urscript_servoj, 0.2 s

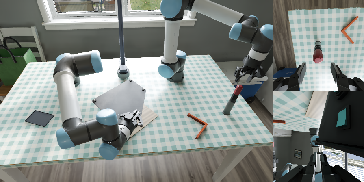R joints 17 61 36 26 45 14, 577 52 939, -85 48 -23, -49 -87 0, 8. L joints -47 -4 104 99 90 -49, 469 662 1040, -1 -1 -100, -4 -100 1, 60. Camera 1165 -8 1638, -74 7 -67, 9 100 1
servoj([0.2889, 1.0568, 0.6232, 0.4467, 0.7873, 0.2422]) # right
rq_move(230) # right
servoj([-0.8221, -0.0676, 1.8083, 1.7363, 1.5705, -0.8573]) # left
rq_move(75) # left

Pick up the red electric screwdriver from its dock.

servoj([0.2889, 1.0569, 0.6278, 0.4523, 0.7871, 0.2430]) # right
rq_move(235) # right
